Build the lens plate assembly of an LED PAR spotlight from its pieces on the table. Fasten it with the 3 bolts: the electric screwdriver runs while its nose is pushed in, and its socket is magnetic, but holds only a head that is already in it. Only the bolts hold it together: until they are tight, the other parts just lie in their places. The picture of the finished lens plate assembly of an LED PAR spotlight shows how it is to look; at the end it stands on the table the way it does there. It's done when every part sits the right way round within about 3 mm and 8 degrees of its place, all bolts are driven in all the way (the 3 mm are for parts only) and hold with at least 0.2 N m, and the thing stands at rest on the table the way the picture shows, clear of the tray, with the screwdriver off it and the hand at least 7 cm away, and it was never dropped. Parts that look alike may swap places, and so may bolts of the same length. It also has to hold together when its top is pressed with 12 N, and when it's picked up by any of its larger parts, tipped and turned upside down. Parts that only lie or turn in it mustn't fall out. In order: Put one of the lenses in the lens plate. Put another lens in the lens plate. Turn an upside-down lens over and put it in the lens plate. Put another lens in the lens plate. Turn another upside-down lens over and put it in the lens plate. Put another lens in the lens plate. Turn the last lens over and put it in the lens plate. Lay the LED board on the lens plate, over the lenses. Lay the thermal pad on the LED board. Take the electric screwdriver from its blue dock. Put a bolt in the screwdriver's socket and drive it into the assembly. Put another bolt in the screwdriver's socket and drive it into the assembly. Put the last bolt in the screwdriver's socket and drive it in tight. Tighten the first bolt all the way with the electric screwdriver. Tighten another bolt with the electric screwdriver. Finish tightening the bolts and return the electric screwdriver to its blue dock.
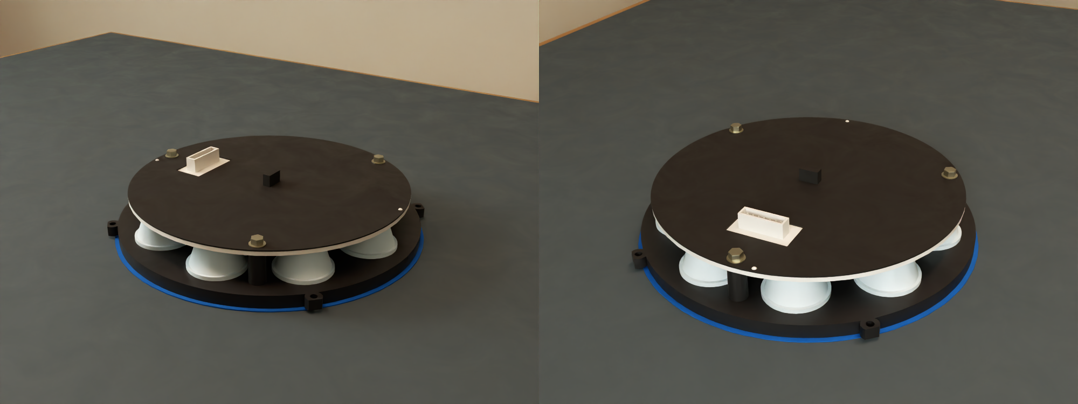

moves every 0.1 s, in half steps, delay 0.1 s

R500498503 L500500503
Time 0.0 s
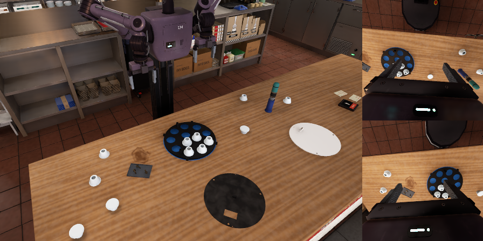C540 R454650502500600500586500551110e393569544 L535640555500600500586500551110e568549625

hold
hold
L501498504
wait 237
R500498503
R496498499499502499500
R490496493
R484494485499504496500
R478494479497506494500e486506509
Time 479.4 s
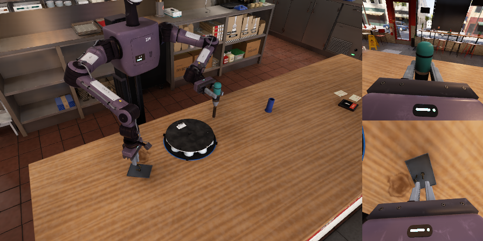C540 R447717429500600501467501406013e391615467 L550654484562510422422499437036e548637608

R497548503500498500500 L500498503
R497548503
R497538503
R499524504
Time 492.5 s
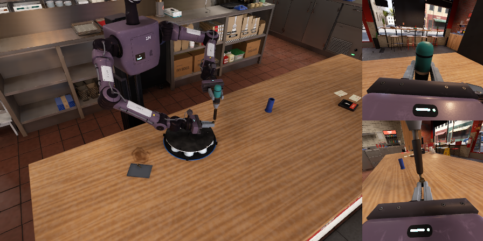C540 R548704487597515516516501401005e415652476 L548658483516510402401501484036e550634625

R509482505
R504484507
R502486507
R502488507
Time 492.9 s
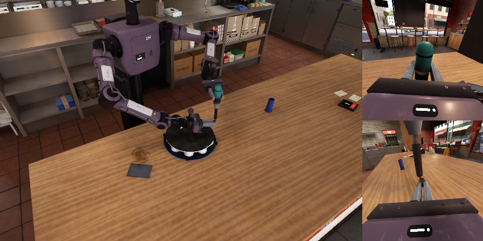C540 R549702488597516516516501401005e415651476 L549657483517510402401502484036e550633625

R501488504
R501488504
R503490506
hold
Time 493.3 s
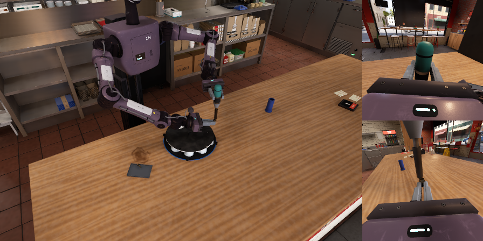C540 R549701488597516516516501401005e415651476 L549657483517510402401502484036e550633625

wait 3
R504488507
R509484508
R510480510
R510478510500498497500
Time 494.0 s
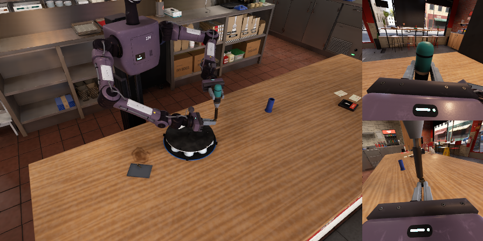C540 R550700488597516516516501401005e415650476 L549657483517510402401503483036e550633625

hold
R504484507
hold
hold
R503486506499498499500
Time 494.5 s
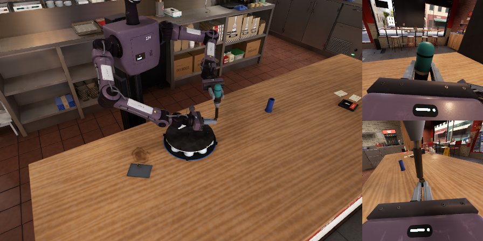C540 R550699488597517516516501401005e416650475 L549656483517510402401503484037e550633625

R503486506499498504500
R501488504499498507500
R501490504497498506500
R503490506499500504500
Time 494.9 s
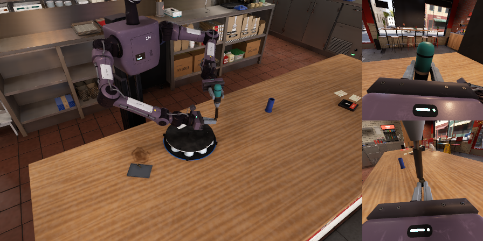C540 R550699488596522516516501401005e415648475 L549656483517510402401503484037e550633625

hold
R503488506
hold
hold
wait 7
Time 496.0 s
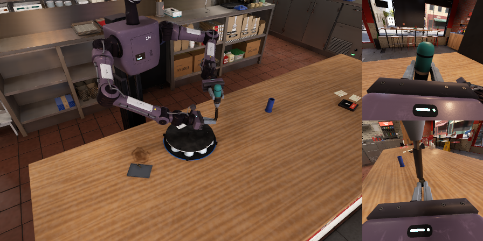C540 R550700488596524516516501401005e415647474 L549657483517510402401502484037e550633625

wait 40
R504498504
R503510506
R482514502
R456512497
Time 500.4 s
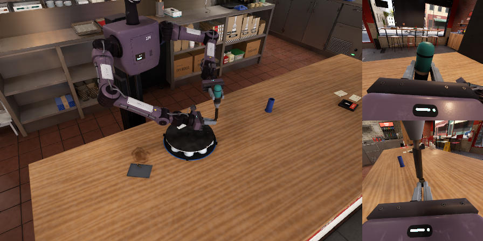C540 R550701488596523516516501401005e416648475 L549658483517510402401502484037e550633625

R432510481500502508500
R417508465502506521500
R417510453502508530500e443450476
R420516448503508534500
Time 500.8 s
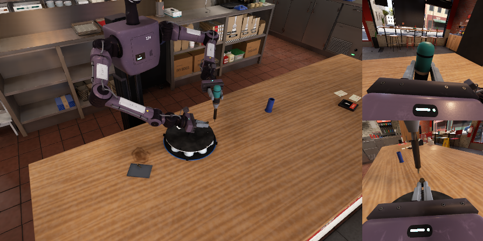C540 R537703484594530514514502401005e405645471 L548658483516510402401499484037e550634625

R424516446504510537500
R424516446504510537500
R424514446502510535500
R423514448502512535500
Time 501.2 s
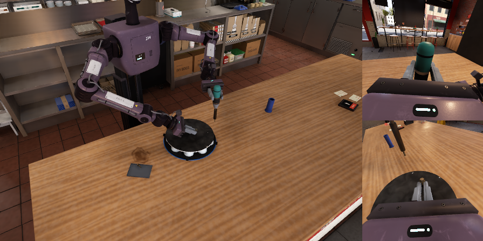C540 R520707473584553508505507400005e394634468 L548658483516510402401499484037e550634625

R421514446504512537500e482462496
R423514448504510537500
R421512446502510538500
R418512446502512538500
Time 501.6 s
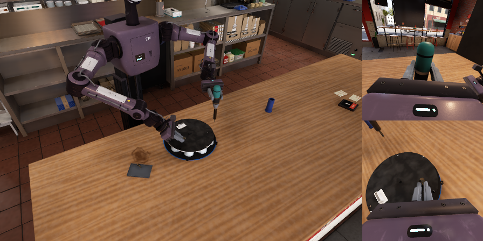C540 R503710461568573504495510401005e388627467 L547658483516510402401499484037e550634625

R418510446504512537500
R420510448504510537500
R420510448504510537500
R420512448504512537500e528478497
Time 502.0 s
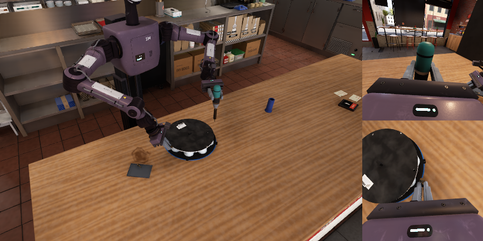C540 R486713449546589501484509402005e386622467 L547657483516510402401499484037e550634625

R420510448502512538500
R420508448501510537500
R420508451502510535500
R420510453502510535500
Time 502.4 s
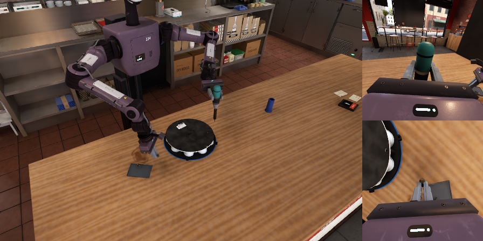C540 R468716437521598500474506404005e391618467 L548658483516510402401499484037e550634625

R439522466502508527500
R461540480500506517500
R480546492
R494542500500500503500
